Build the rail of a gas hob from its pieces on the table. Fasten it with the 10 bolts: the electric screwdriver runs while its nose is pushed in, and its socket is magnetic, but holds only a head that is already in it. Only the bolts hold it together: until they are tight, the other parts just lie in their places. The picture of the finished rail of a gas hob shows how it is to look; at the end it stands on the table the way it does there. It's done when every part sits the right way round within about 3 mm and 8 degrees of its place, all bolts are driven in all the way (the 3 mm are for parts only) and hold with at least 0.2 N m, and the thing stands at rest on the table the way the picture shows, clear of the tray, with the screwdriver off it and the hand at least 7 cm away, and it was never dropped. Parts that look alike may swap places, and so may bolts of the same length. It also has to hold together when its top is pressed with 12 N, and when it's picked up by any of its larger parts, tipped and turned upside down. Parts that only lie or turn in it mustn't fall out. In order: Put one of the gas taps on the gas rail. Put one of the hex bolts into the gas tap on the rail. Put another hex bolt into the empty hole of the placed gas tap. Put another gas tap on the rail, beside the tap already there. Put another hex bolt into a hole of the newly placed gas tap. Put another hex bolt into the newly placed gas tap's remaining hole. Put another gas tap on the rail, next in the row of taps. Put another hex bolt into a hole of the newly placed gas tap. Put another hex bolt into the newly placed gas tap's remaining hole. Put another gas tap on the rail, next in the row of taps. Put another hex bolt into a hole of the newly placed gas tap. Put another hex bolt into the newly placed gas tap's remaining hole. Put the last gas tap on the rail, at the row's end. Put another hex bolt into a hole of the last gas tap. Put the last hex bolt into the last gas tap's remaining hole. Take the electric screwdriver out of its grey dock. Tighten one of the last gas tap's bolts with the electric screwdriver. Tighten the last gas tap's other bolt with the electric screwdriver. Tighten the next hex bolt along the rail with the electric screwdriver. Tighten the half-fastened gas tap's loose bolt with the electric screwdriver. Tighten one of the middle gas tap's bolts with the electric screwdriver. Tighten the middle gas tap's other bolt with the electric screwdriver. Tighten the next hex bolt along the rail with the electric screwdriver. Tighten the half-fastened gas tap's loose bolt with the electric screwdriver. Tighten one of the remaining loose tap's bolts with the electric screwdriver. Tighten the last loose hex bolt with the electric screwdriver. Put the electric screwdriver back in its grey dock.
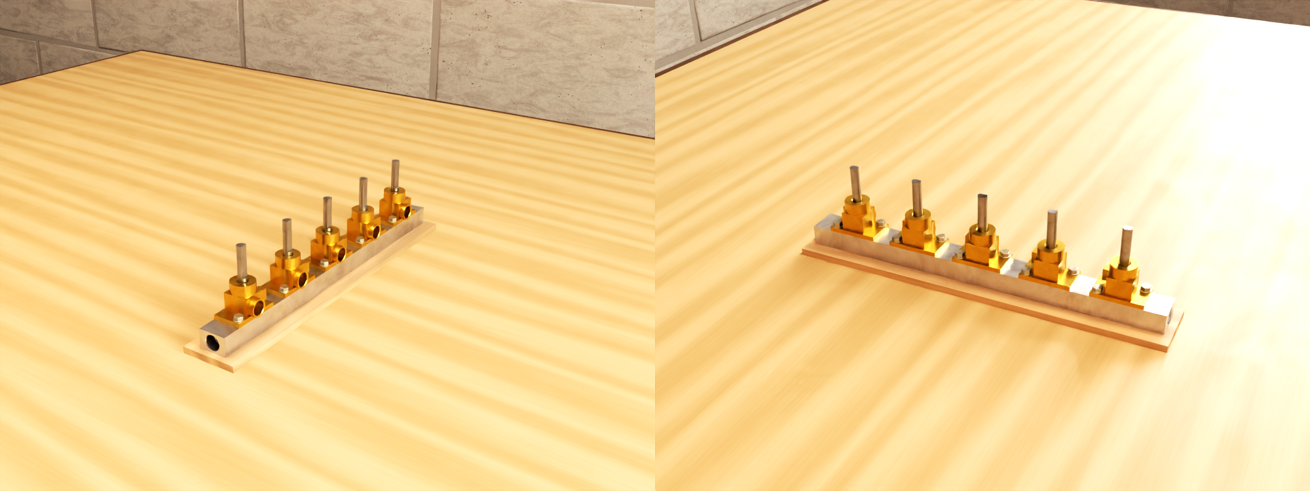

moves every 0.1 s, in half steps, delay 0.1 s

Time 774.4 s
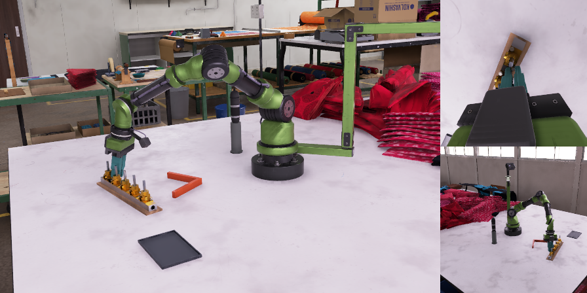C517 R417625605478597507530500595008e497538578

R500508500
hold
hold
hold
hold
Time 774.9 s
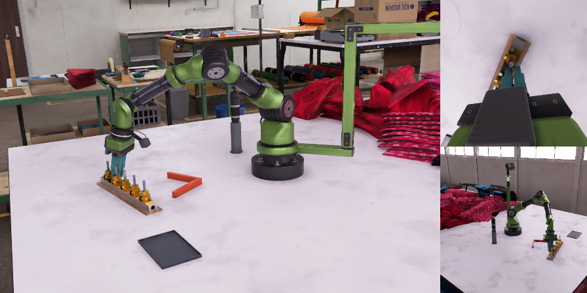C517 R417625605478597507530500596008e497538578

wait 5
R498502500
R496496498
hold
R500498502
R500502502
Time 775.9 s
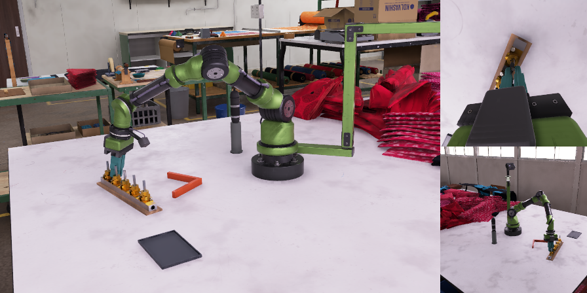C517 R416625604478597507530500596008e496538579

R500504500
R498508500
R498508500
hold
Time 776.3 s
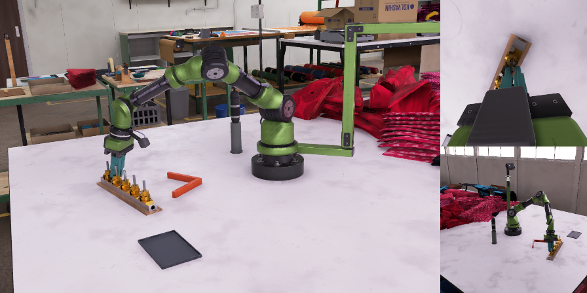C517 R416625604478597507530500595008e496538579

hold
hold
hold
hold
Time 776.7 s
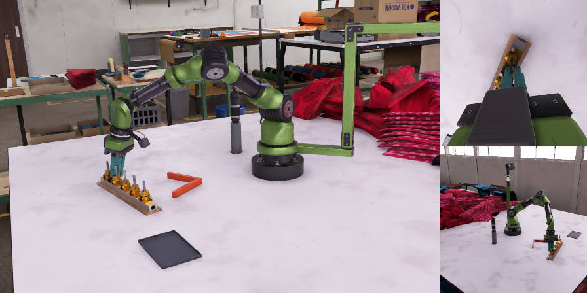C517 R416625604478597507530500595008e496538579

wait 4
R500506500
R500500500
R502496498
hold
R502500500
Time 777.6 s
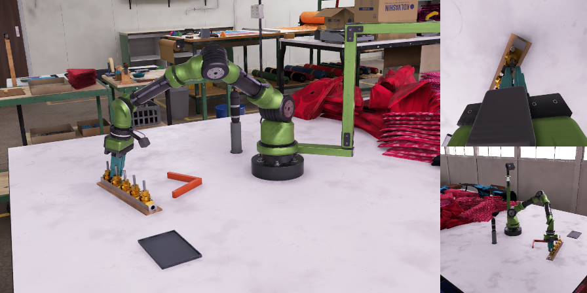C517 R416625604478597507530500595008e497538579

hold
R500504500
R500508500
R500508500
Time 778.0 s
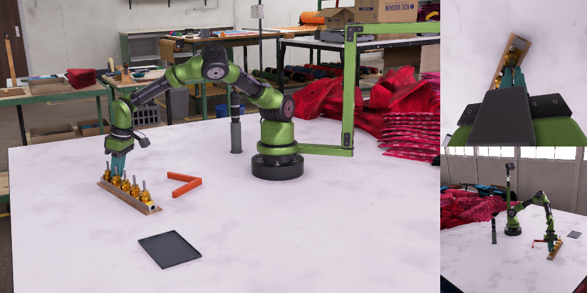C517 R416625604478597507530500595008e497538579

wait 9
R502504502
R502498504
R502496504
hold
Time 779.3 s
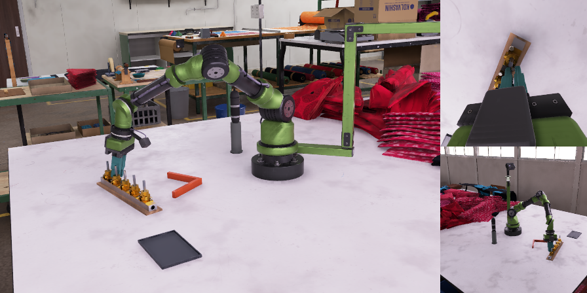C517 R417625605478597507530500595008e497537579

R498500502
R498504500
R500508500
R500508500e499510494
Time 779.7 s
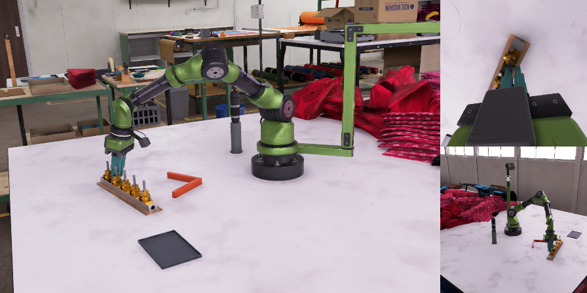C517 R416626605478597507530500595008e496538579

hold
R500504498
hold
R500500500
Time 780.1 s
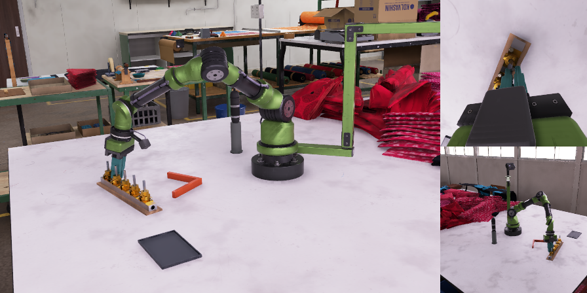C517 R416626605478597507530500595008e496539578

hold
hold
hold
R500500500500500500514
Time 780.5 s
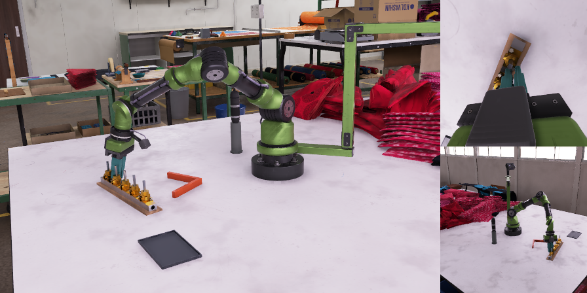C517 R416626605478597507530500595008e496539578

R500500500500500500504
hold
R500494500
R500486500500500500514
R500478500
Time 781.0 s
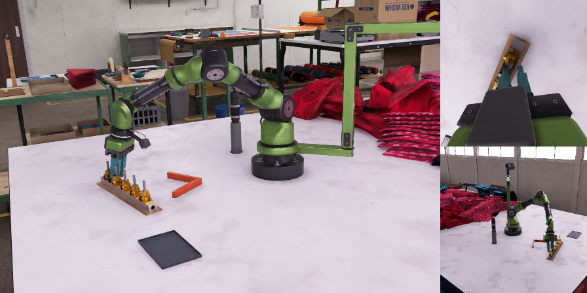C517 R416625605478597507530500596012e496538578

R504472498
R506470497
R506474497
R504484498
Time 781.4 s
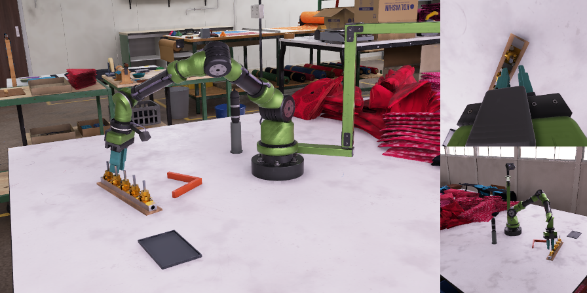C517 R417619604478597507530500595022e499535579

hold
hold
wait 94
R500492500
R502478500
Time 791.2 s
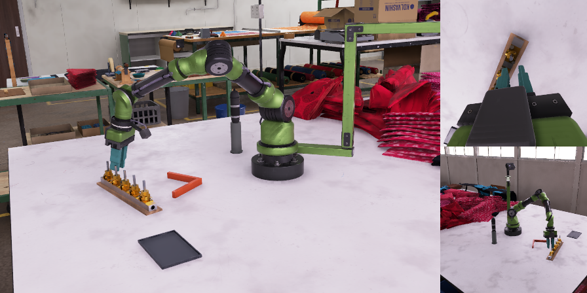C517 R418618604478597507530500595022e499535579

R504464517500504500500
R510454539500512500500
R518452564500522500500
R526456585500528500500
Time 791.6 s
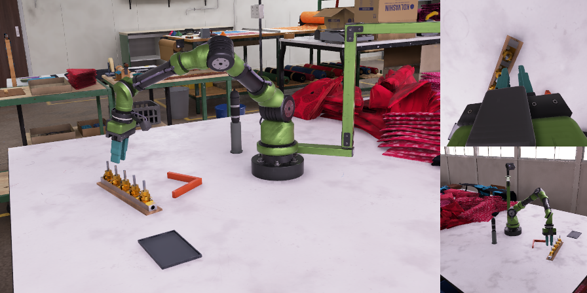C517 R419610610478597508535500594022e502530582

R535460594502532500500e508480517
R541462592502534500540
R546462589502534500500
R548460591502534500500
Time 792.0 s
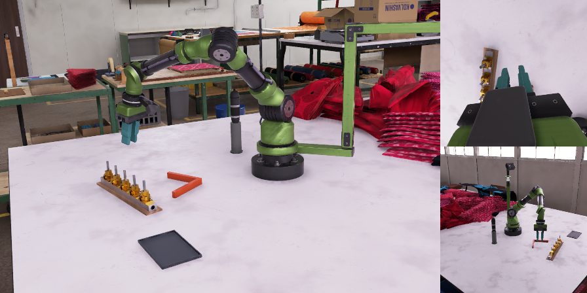C517 R427602629480597513556500583022e504525586

R554462586502536500500e509484513
R560464582502536500500
R565464579502536500500
R567462577500538500500e509488509
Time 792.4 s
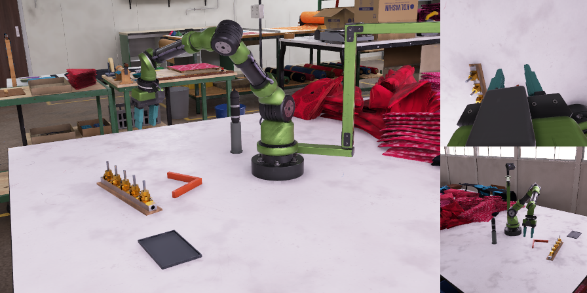C517 R439594648484597519576500565059e507521589

R570462571502538500500
R576464568502538498500
R580464562502540498500
R585460558502542500500
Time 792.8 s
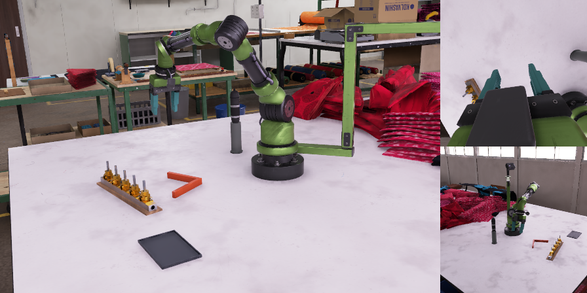C517 R455586663490597523591499541062e510519590

R589460553502542500500
R592462547502542500500
R594466541504544498500e497508490
R597468537504544498500
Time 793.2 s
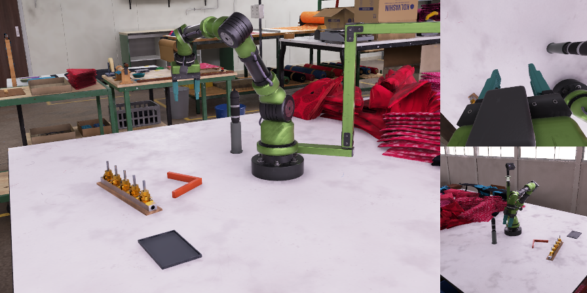C517 R474577673497596527599500511062e512518589

R600466530504546500500
R600466522504548500500
R595468511502546498500
R588472502502544498500
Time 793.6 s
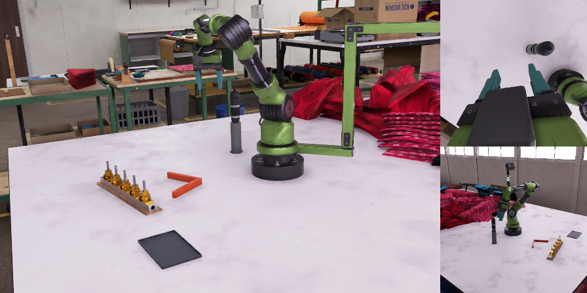C517 R496570679506596529597500477062e510520587

R570488501502534498500
R550508505502522498500
R529520507502512498500
R513524509
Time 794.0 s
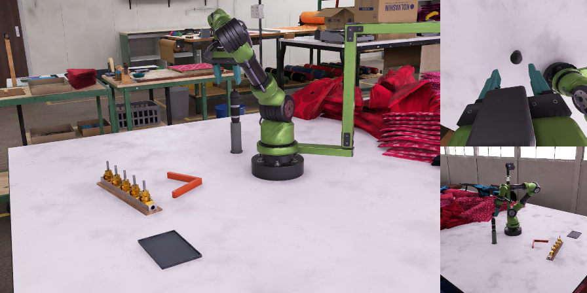C517 R509569680513595528590500456062e508522587

R505518507
hold
hold
R498500500
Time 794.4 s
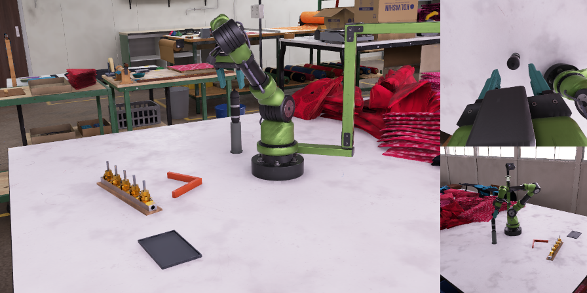C517 R510572681514595528589500455062e507522587

hold
hold
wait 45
R502508502
R503516506
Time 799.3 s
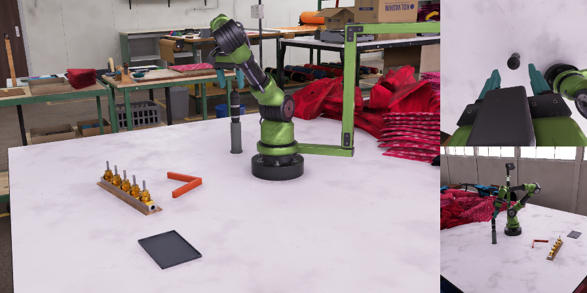C517 R510572681514595528589500455062e507522587

R505526509
R507534511e485502511
R507538513
R507538513
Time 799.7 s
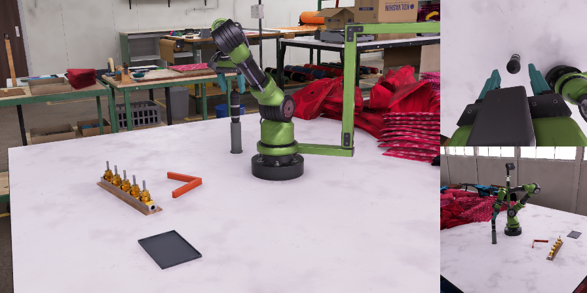C517 R511578683514595528589500455062e505522589

R505532511
R503524506
R502512502
hold
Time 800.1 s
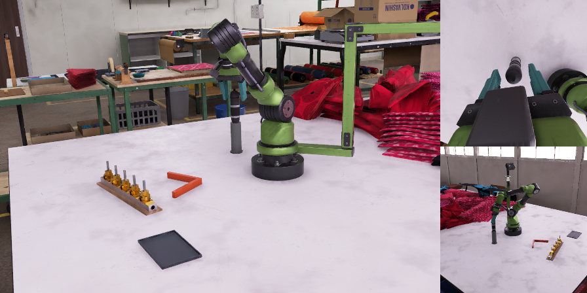C517 R512585685514595528589500455062e504522591

hold
R500500500500500500460
R500500500500500500460
R500500500500500500460
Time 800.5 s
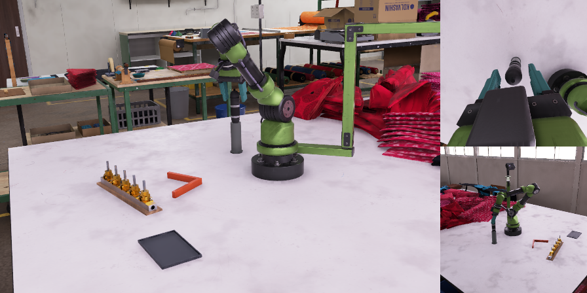C517 R512585685514595528589500455052e504522591

R500500500500500500460
R500500500500500500462
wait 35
R500492502
R500480502
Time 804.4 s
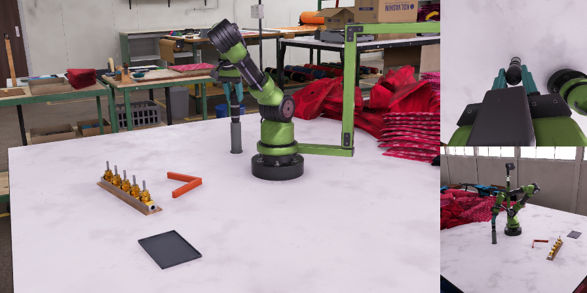C517 R512585685514595528589500455033e504522591

R500458502
R500438500
R500418500
R498406500
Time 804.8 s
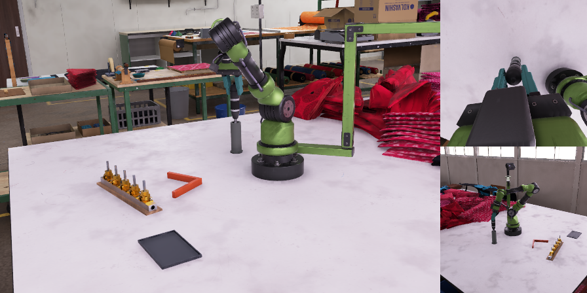C517 R512575685514595528589500455033e506520591

R494400499
R490400501500496500500
R478424504500486500500
R459460506498472500500
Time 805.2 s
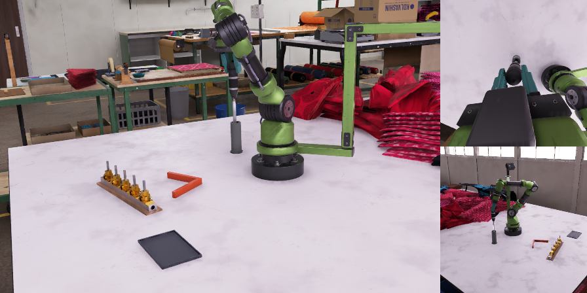C517 R511554685513595528590500457033e511516594

R443486507498464500500
R437494504498462500500
R438494500498462500500
R438494498498462502500
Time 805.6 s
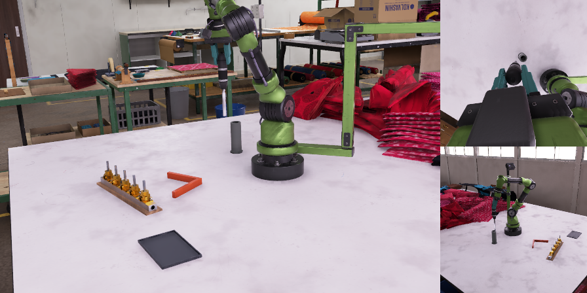C517 R499551686506596528598499482033e516513597

R436496494498462502500
R435496490498462500500
R433498488498462500500
R435498488498462500500
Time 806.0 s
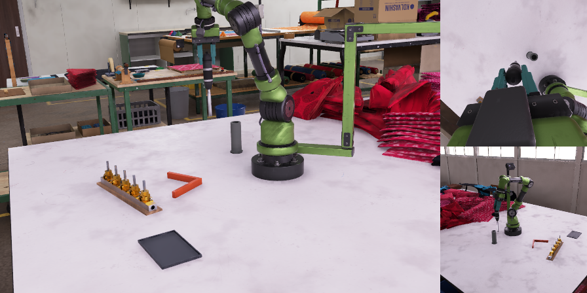C517 R485550684498596527600499510033e519510601

R435498484498462500500
R436500478500462502500
R436500474500462502500
R435500470498462500500
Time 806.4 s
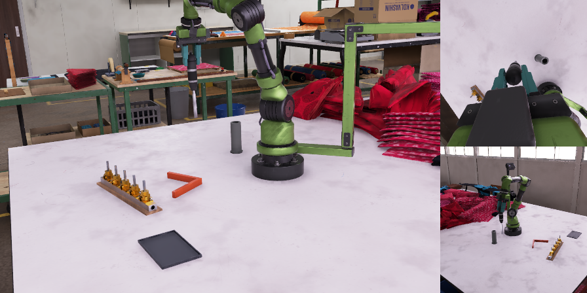C517 R471551680490596525593500537033e522508605

R435500470498462500500
R435500466500462502500e494498518
R435500462500462502500
R436502458500462500500
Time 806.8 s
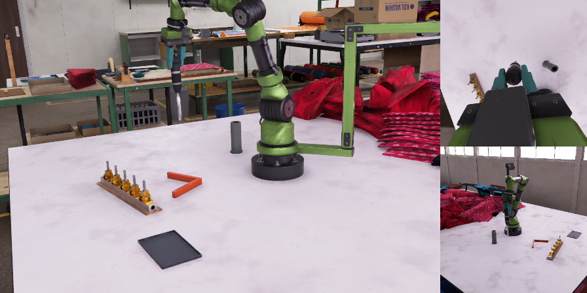C517 R457551673484597520579500562033e521507609

R438502456500462500500
R440504452500462502500
R441504448500462502500
R441504444500462502500
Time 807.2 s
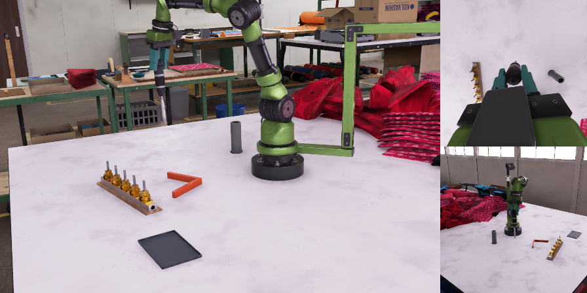C517 R444552664479597515558500581033e518508610

R443506440500462502500
R444506436500462502500
R446508435500462502500
R448510433500462502500
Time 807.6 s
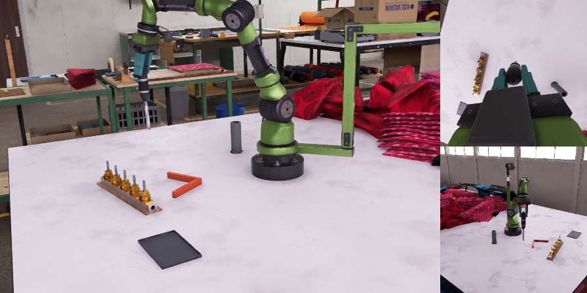C517 R431554650474596508533501594033e513510609

R450510431500462502500
R453512425500462502500e475516484
R457512422500462502500
R457512422500462502500
